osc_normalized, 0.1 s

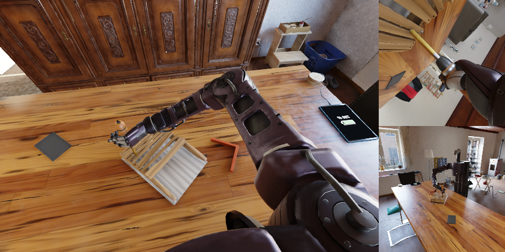R 532 70 188, 65 75 -11, -76 62 -19, 0, tips 16 59 94, 18 64 105, 4 35 101, -10 50 101, -22 77 91. Base. Head -24 53. Camera 118 -32 688, 55 -24 -80, -41 -91 0

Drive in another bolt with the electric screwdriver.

[0.000, 0.000, -0.003, 0.005, 0.001, 0.000, 1.00, 0.000, 0.000, 0.000, 0.000, 0.000, 0.000, 0.000, 0.000, 0.000, 0.000, 0.000, 0.000, 0.000, 0.000, 0.000, 0.000, 0.000, 0.000, 0.000, 0.000]
